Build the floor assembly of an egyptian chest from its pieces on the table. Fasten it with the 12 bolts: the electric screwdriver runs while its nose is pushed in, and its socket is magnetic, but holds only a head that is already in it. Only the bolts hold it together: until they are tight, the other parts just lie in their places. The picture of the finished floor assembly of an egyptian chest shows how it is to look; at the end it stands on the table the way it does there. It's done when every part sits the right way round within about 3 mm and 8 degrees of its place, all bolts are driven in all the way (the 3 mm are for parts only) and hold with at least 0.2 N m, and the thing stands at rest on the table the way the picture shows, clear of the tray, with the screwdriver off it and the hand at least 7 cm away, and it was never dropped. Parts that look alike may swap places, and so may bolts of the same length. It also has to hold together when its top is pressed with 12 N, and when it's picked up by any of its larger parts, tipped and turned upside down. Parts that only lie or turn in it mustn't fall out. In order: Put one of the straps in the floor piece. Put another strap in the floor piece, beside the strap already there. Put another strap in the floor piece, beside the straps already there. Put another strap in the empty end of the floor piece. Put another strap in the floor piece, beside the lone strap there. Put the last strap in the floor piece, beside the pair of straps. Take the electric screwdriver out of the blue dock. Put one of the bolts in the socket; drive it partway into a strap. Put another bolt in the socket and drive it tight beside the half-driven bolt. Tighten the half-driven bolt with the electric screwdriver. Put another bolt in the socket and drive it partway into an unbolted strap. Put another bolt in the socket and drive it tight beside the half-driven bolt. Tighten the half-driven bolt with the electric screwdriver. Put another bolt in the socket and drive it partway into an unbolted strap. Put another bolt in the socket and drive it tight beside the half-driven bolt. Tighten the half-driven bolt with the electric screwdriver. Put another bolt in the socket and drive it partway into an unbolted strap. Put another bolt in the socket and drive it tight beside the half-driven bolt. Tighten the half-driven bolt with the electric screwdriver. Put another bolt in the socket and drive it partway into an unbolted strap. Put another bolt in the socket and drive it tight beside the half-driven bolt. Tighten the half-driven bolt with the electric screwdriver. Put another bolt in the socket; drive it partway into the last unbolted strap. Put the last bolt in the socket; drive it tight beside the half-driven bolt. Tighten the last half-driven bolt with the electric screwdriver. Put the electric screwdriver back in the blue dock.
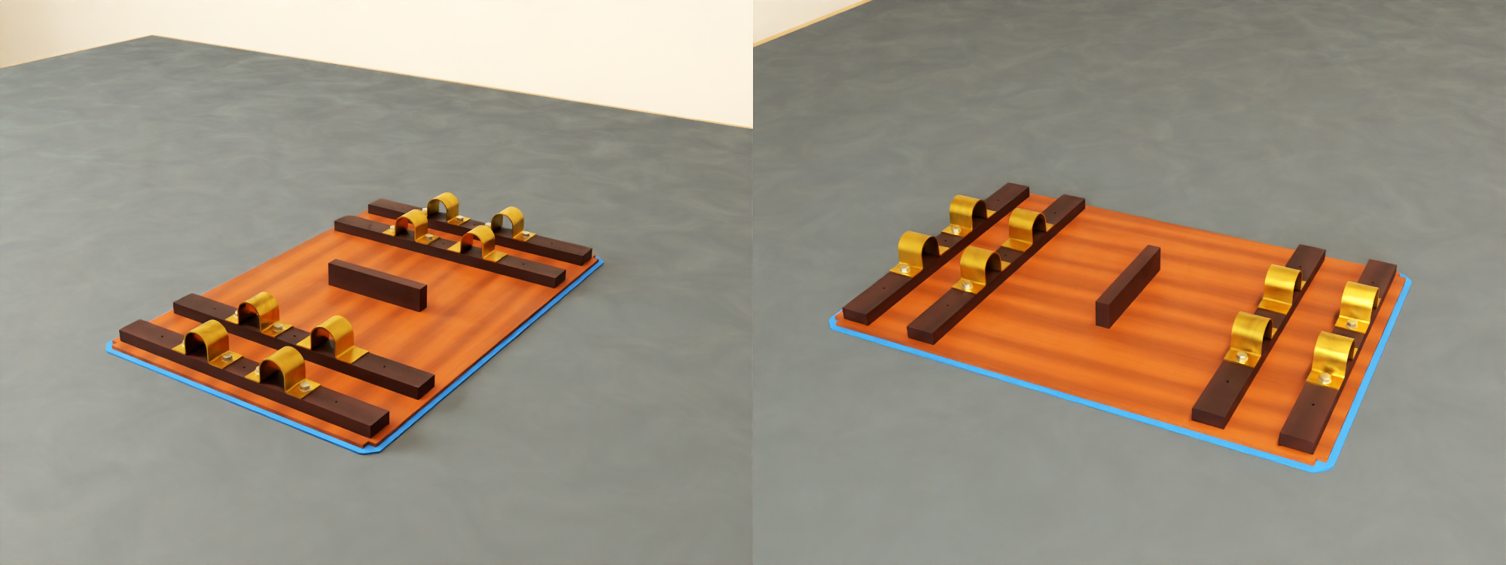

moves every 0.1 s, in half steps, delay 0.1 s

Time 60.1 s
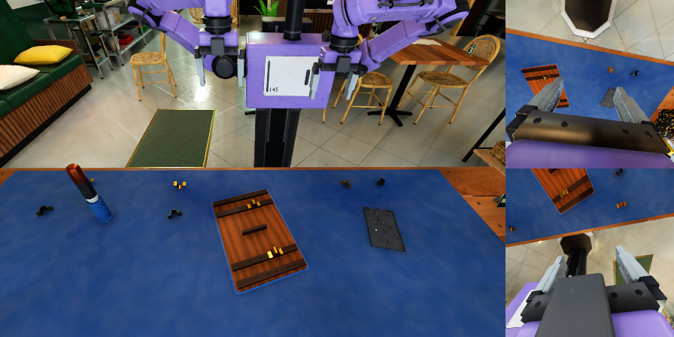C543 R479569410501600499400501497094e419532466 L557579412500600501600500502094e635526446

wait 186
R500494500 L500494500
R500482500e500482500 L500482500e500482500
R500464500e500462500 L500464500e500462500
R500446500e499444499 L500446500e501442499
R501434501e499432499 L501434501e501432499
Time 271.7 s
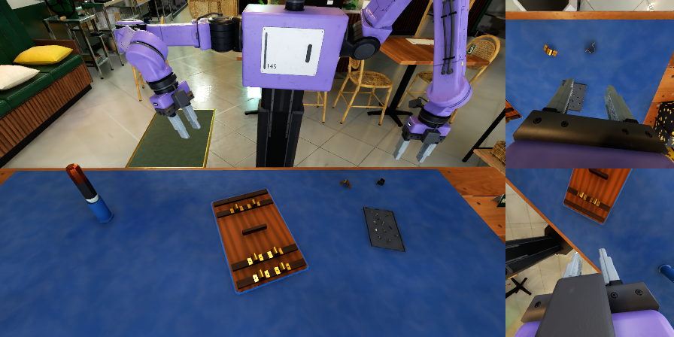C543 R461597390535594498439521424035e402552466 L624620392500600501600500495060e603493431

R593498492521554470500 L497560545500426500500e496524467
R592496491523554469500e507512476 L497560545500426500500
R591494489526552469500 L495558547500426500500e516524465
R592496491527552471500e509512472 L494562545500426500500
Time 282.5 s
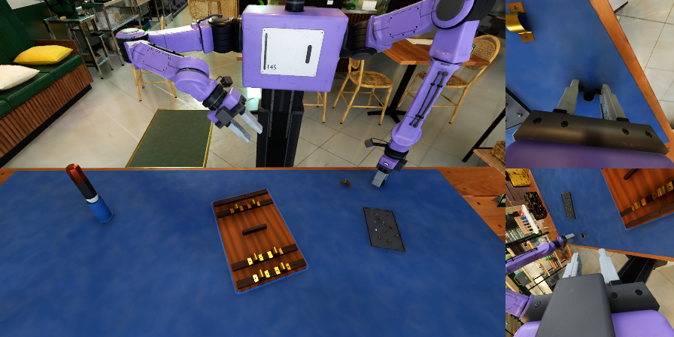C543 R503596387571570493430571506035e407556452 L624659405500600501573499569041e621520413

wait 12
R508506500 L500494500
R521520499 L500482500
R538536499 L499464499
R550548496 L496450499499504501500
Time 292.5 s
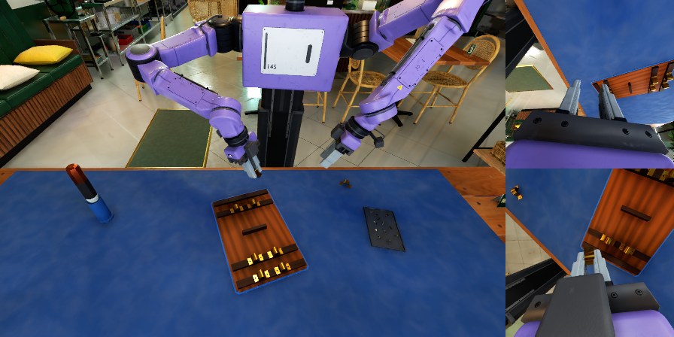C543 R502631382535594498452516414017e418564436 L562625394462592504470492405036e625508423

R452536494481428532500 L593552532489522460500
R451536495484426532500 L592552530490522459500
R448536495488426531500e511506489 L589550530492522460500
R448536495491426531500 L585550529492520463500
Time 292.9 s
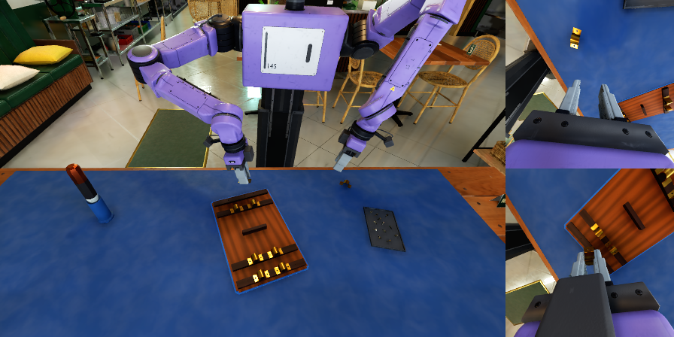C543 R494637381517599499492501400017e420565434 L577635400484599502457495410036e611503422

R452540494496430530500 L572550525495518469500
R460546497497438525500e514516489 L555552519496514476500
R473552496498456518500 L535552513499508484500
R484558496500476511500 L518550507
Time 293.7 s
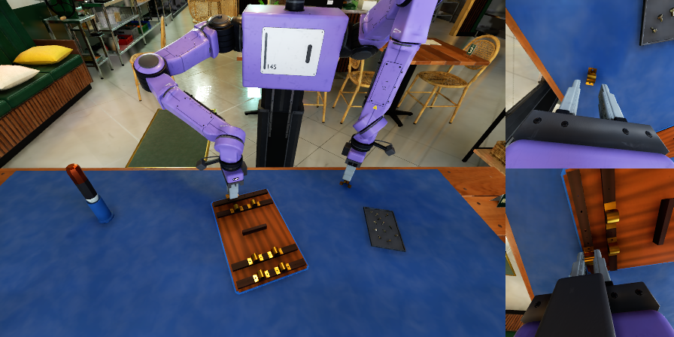C543 R486652380499600501534501406017e424570431 L589650404501600500449500414036e593511413

hold
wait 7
R501502501
R504506501500500497500
R506510503
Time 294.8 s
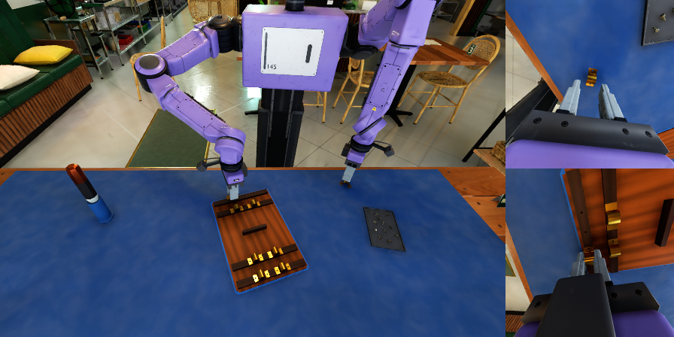C543 R486653380500600501533501406017e424570431 L589650404501600500449500414036e593511413

R504514501e501514504
R501514501
R500512500
R500508500
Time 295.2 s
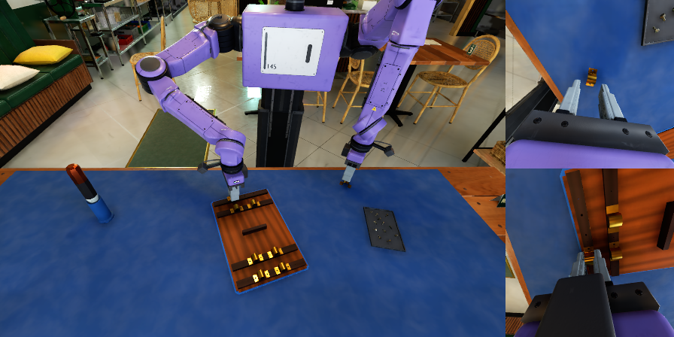C543 R487655381501600501534501406017e425572432 L589650404501600500449500414036e592511413

R500506500
R500506500
R500506500
R500506500
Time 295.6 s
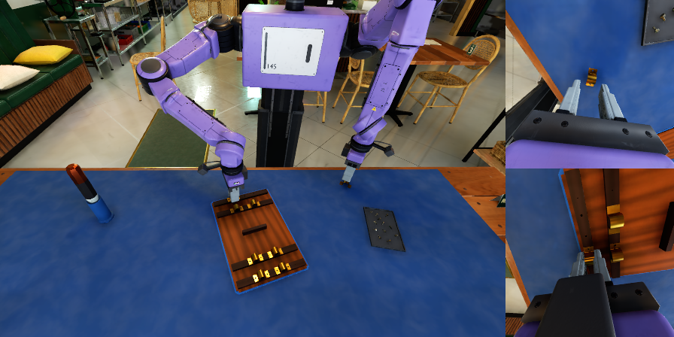C543 R487656381501600501534501406017e425572432 L589650404501600500449500414036e592511413

R500500500
hold
hold
hold
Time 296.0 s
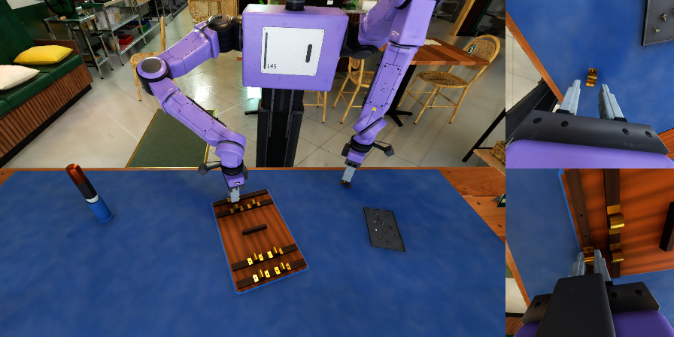C543 R487656381501600501534501406017e425572432 L589650404501600500449500414036e592511413

hold
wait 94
R500500500500500500515
R500500500500500500512
hold
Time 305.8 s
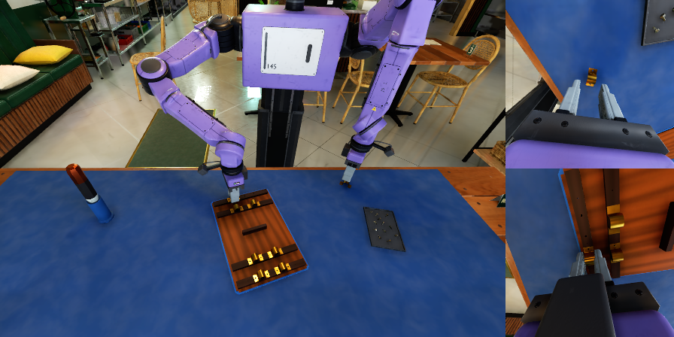C543 R487656380501600501534500406032e425572432 L589650404501600500449500414036e592511413

hold
R500498500
R500490500
R501478499
R500464500
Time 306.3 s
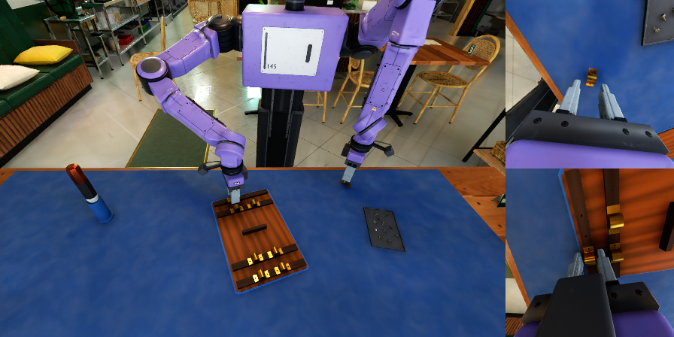C543 R487655380501600501533500406029e425572432 L589650404501600500449500414036e592511413

R499454501497502500540
R487450501492508497500
R476452501485516493500
R455458500476526487500e441486563
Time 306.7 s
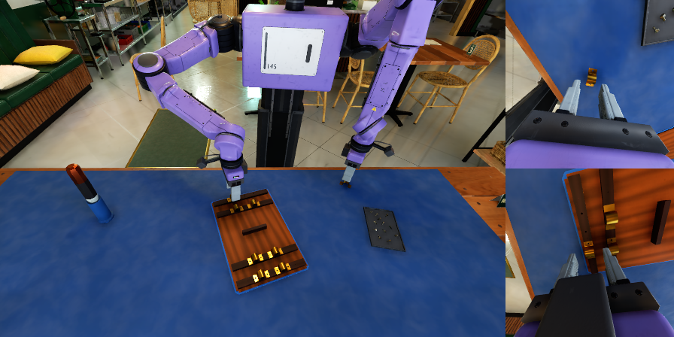C543 R486648380502600498531497405070e421567434 L589650404501600500449500414036e592511413

R441464499469536480500
R426468499462544473500
R417468501456550467500
R411468498456550461500
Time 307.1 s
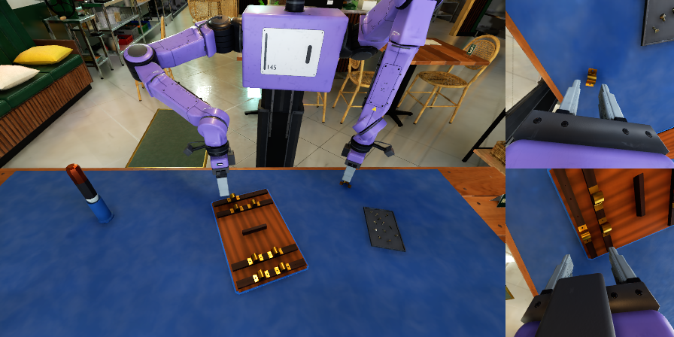C543 R476641380511597478509477403069e408565451 L589650404501600500449500414036e593511413

R407468496457550459500
R405470495458548454500
R407472496459546450500
R407470496462542447500
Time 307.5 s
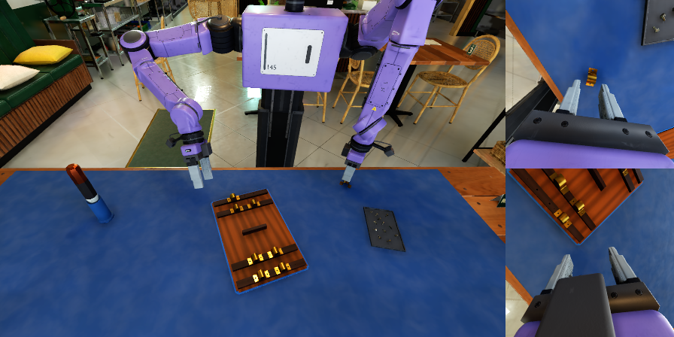C543 R460636379523583449472456415069e401560474 L589650404501600500449500414036e593511413

R405468498465542447500
R401464502471542447500e499464576
R400464506476542450500
R400464506485542456500
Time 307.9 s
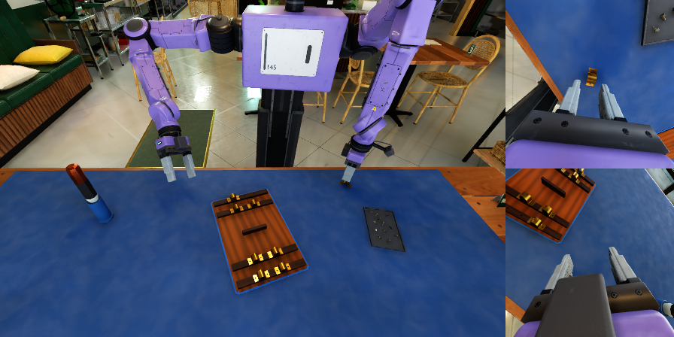C543 R443630378531563428439456435069e400554489 L589650404501600500449500414036e592511413

R400468506490540465500e505458531
R397468506497540469500e505448520 Le501500501
R387470510502544470500
R377472512504550470500
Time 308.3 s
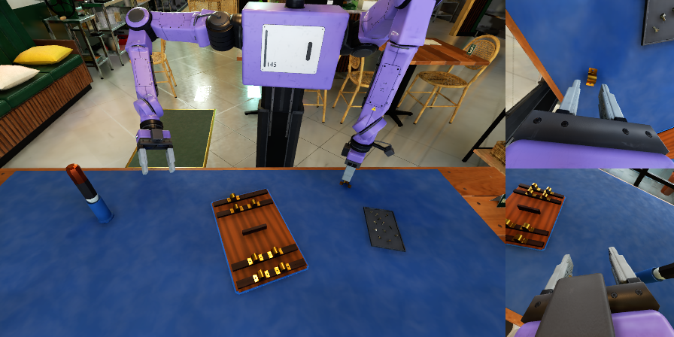C543 R426625380524553419417468454069e401547494 L589650404501600500449500414036e592511412

R368464512504554470500e510460521
R366468512502554470500
R366472512499554470500
R374474503496548473500
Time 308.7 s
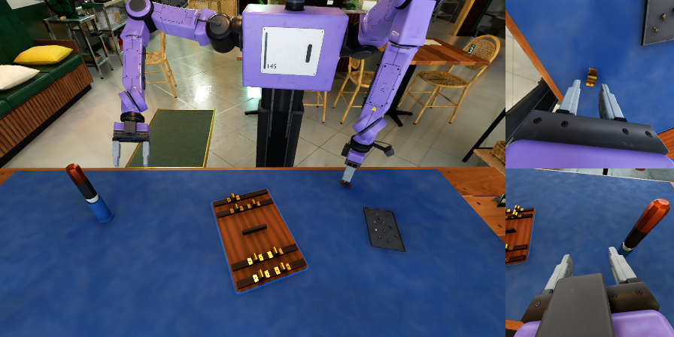C543 R403620382508552415403486482069e402541497 L589650404501600500449500414036e593511413

R394484492495540477500
R422498478494530483500
R452512463
R475520457499508496500
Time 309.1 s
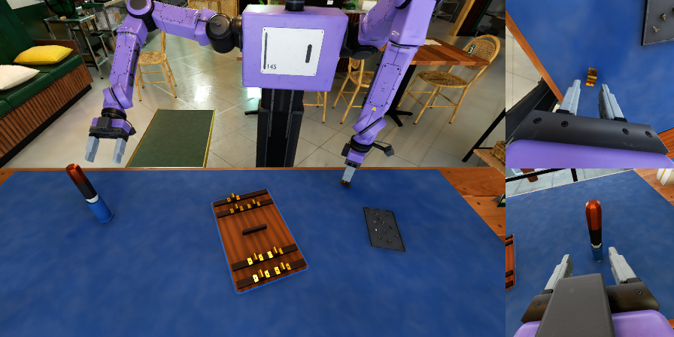C543 R386618380495550413400499505069e402544496 L589650404501600500449500414036e593511413

R488520462
R493516473
R497508486
hold
